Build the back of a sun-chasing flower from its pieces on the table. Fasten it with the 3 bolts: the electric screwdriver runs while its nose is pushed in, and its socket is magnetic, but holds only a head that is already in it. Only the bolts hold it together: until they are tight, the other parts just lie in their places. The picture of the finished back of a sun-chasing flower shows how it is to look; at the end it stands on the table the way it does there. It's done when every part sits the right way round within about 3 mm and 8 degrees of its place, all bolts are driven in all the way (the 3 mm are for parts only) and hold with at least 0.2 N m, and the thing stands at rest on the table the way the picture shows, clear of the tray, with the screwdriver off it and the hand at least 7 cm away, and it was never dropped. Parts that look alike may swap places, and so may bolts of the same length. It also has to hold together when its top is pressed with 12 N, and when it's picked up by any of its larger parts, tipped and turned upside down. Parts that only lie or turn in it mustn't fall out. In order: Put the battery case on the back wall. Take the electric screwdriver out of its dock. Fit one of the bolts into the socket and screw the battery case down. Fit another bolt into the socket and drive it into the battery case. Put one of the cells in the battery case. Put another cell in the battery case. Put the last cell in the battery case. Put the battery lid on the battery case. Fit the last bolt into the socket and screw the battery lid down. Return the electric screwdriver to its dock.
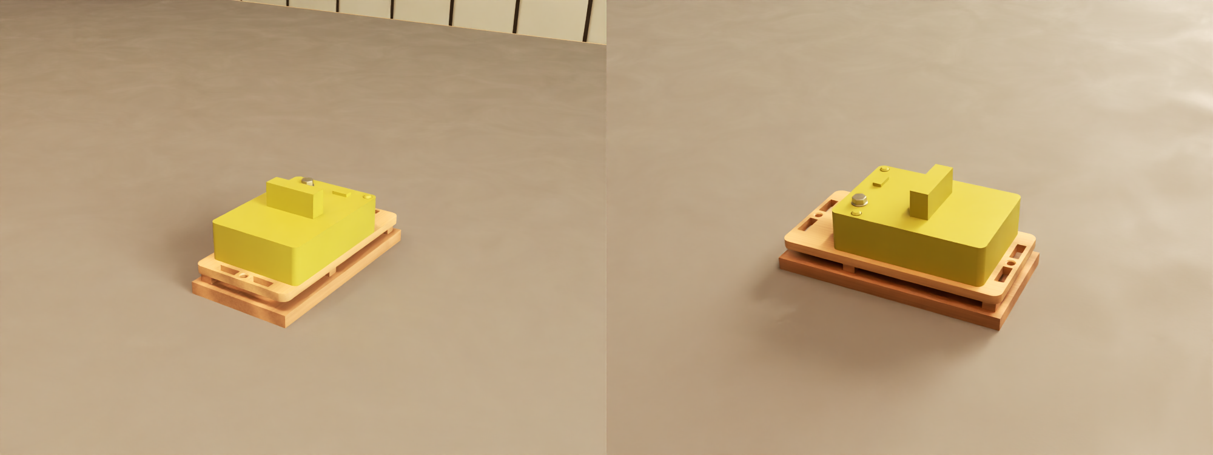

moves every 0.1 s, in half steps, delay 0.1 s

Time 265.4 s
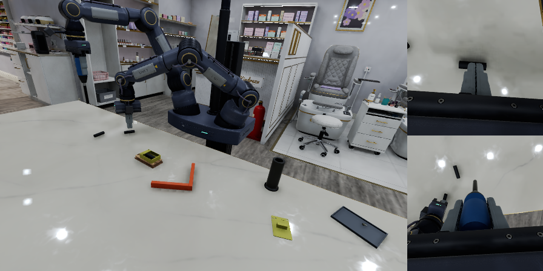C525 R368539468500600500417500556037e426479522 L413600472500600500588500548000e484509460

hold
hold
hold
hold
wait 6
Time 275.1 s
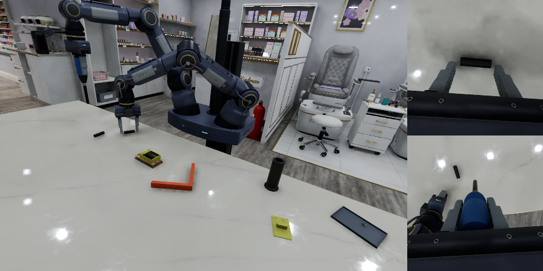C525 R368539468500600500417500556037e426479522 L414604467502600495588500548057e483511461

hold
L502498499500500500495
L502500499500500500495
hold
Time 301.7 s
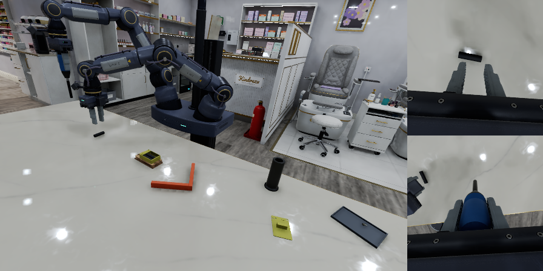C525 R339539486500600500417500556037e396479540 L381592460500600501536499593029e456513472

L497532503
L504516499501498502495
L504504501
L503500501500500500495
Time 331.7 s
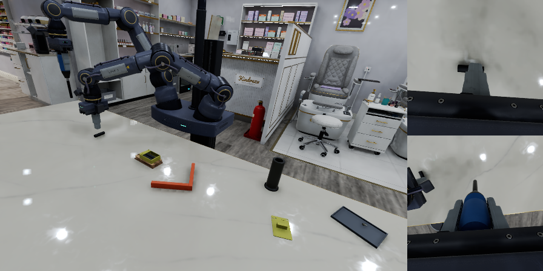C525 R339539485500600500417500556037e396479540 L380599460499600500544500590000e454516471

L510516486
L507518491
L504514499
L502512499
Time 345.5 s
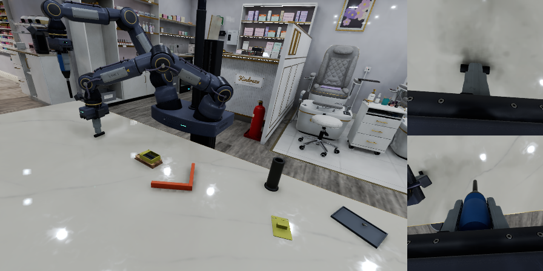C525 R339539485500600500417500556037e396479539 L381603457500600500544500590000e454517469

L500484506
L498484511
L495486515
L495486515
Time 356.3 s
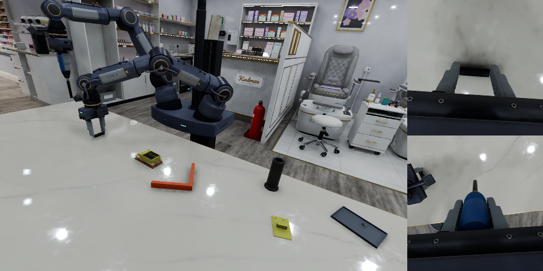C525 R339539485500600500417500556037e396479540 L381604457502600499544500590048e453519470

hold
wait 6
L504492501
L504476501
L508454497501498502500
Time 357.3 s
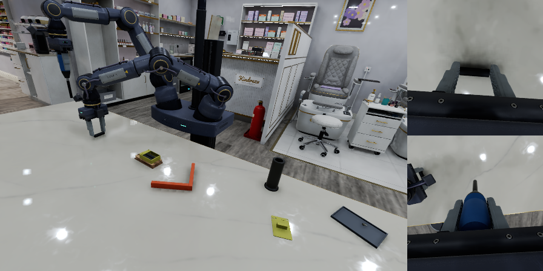C525 R339539485500600500417500556037e396479540 L381604457502600499544500590048e453519470

L519434489501490502500
L539428478500480500500
L565442462500466500500
L583468452500458500500
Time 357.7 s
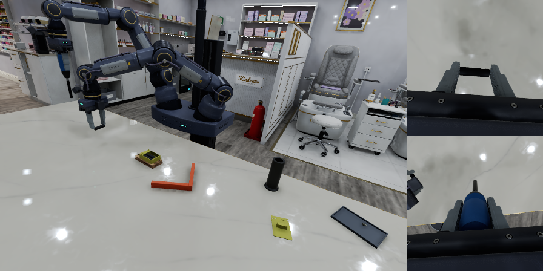C525 R339539486500600500417500556037e396479540 L384592455501600499538500593048e458511469

L593482444498452501500
L593490446498450501500
L593492446500450500500
L593492446501450502500
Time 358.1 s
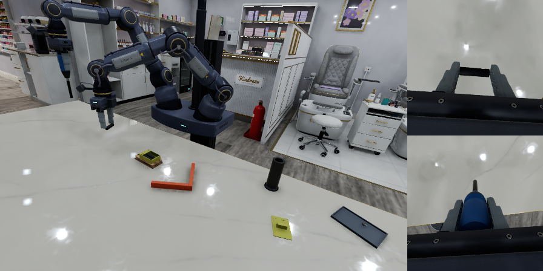C525 R339539485500600500417500556037e396479540 L402588444501600499506501600048e471498465

L595492445501450502500
L595492445500450500500
L595492445500450500500
L595492443500450500500
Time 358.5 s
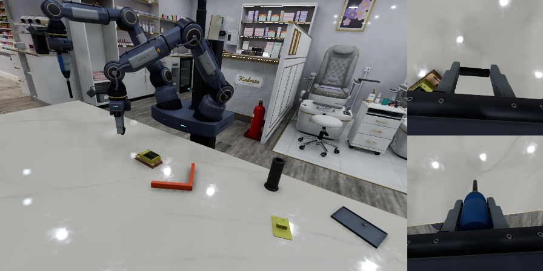C525 R339539485500600500417500556037e396479540 L421587433500600500471500596048e484491462

L595492443501450502500
L595492443501450502500
L593492446500452500500
L590498449500454500500
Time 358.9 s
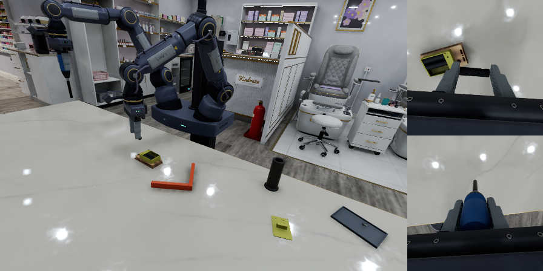C525 R339539485500600500417500556037e396479540 L439586421499600500439500579048e495486460

L578512456500460500500
L558526467500470500500
L532534482498482501500
L511534496
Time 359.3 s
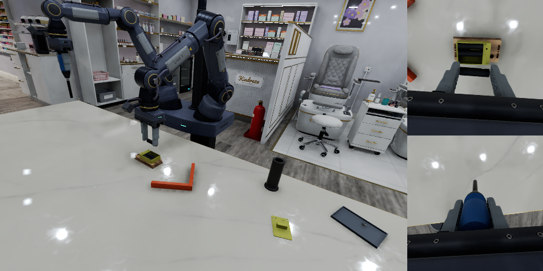C525 R339539485500600500417500556037e396479540 L455588412499600500419499559048e502485458

L503520501
L501506502
hold
L501498502
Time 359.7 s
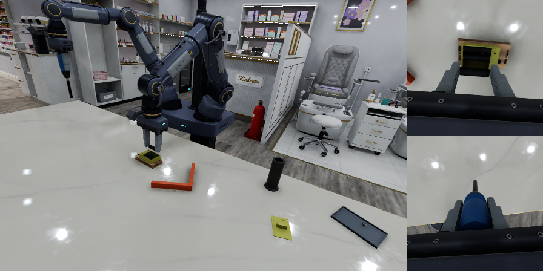C525 R339539485500600500417500556037e396479540 L456593411499600499417500556048e501486456

hold
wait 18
L500502500503500503500
L498506501505500507500
L500510500508500510500
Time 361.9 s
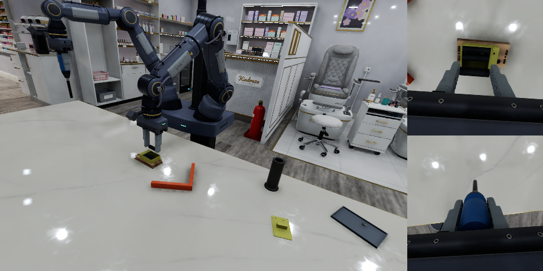C525 R339539485500600500417500556037e396479540 L456593411498600501418498557048e501486456

L500512500508500512500
L500510500506500511500
hold
L503500501501500502500
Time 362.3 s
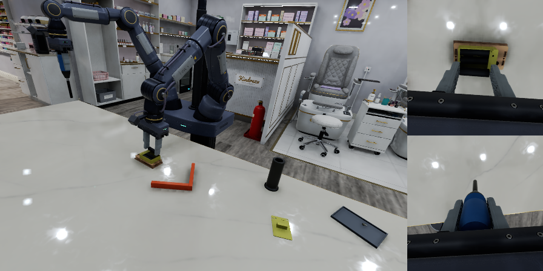C525 R339539485500600500417500556037e396479540 L456595411491599505418490556048e503488453

hold
L503498501
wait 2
L503502501
L503508501
L503510501
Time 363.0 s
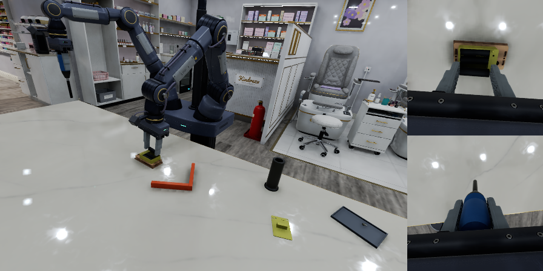C525 R339539485500600500417500556037e396479540 L456596411491599505418489556048e504488452

L504506501497500497500
L504502501495500491500
L503502501492500488500
L502504499492500488500
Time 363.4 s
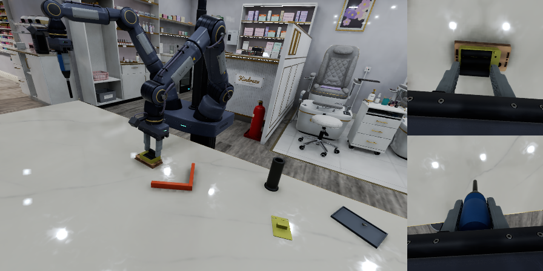C525 R339539485500600500417500556037e396479540 L456597411494600503418494556048e502488453

L501504502
L501504502497500497500
hold
hold
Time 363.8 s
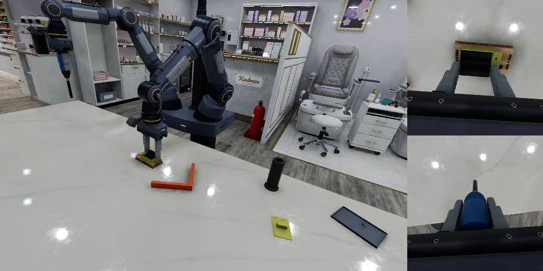C525 R339539485500600500417500556037e396479540 L456598411499600499418500557048e499488454

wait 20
L503498501
hold
L503500501
L503502501
L503502503
L503502503
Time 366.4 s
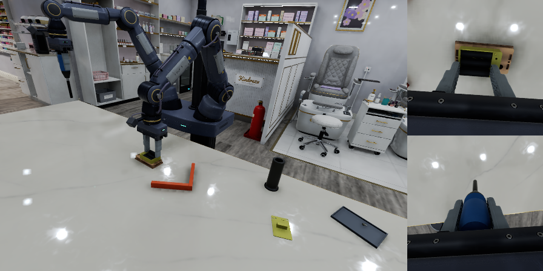C525 R339539485500600500417500556037e396479540 L456598411499600499418500557048e498488454

hold
L503502501
L503504501
L503504501
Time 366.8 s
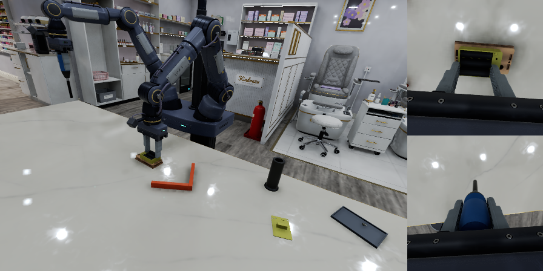C525 R339539485500600500417500556037e396479540 L456599411499600499418500557048e498489454

L503498501
hold
hold
hold
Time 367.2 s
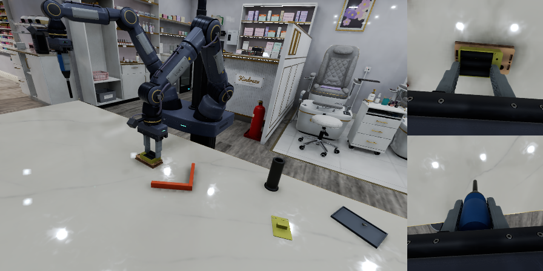C525 R339539485500600500417500556037e396479540 L456599411499600499418500557048e498489454

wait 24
L503498501500500500514
L503498501500500500505
hold
hold
L503492501500500500495
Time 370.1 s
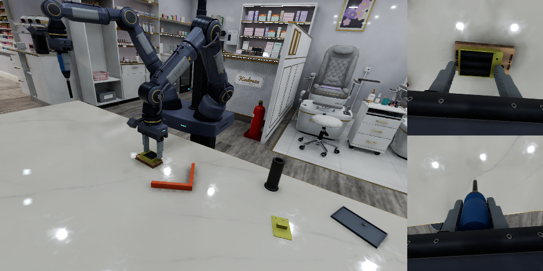C525 R339539485500600500417500556037e396479540 L457599411499600499418500557057e498489454

L501476502
L501462502
L501456502
L503464501
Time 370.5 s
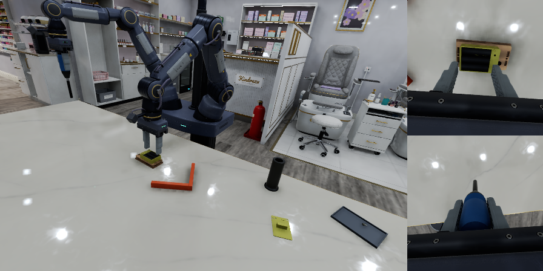C525 R339539485500600500417500556037e396479540 L457594411499600499418500557057e500487456

L502480499500500500497
hold
hold
L503500501500500500507
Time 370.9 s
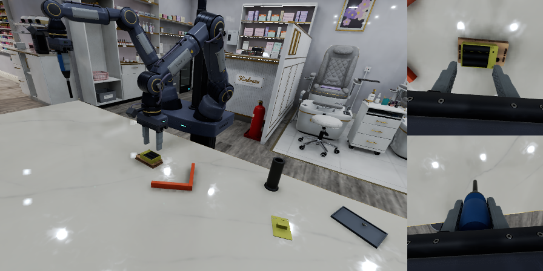C525 R339539485500600500417500556037e396479540 L456590411499600499418500557057e501485457

hold
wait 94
B500504500
B500517500
B500532500
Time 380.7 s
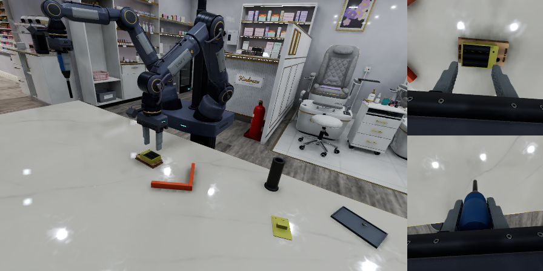C525 R339539485500600500417500556037e397479539 L457590411500600499418500557054e502485457

B500541500
B500539500
L499498503 B500527500
hold
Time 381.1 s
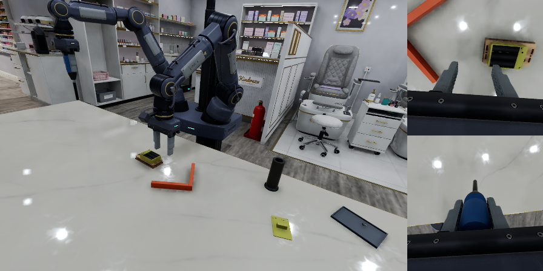C525 R353539477500600500417499556037e409479532 L470591403499600500418500557054e514485450

hold
hold
hold
hold
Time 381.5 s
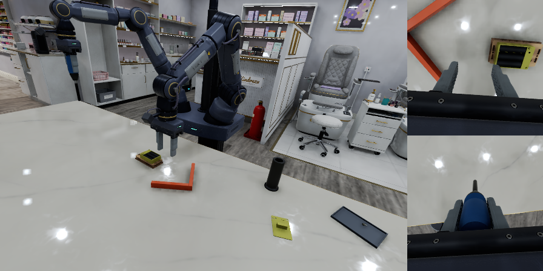C525 R354540477500600500417500556037e411479531 L471590403500600499418500557054e516485448

hold
hold
hold
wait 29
L508498497500502500495
